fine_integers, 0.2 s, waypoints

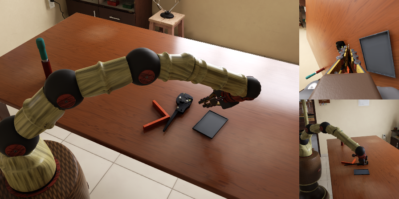R 777 -46 72, -1 68 -73, 1 -73 -68, 8. Base. Camera 56 -720 901, 41 64 -65, 84 -54 0
77740,-4587,7198,-23954,-159,63,842,0,0,0

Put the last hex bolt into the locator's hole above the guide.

77246,-3435,7303,-22494,3243,1564,622,0,0,0
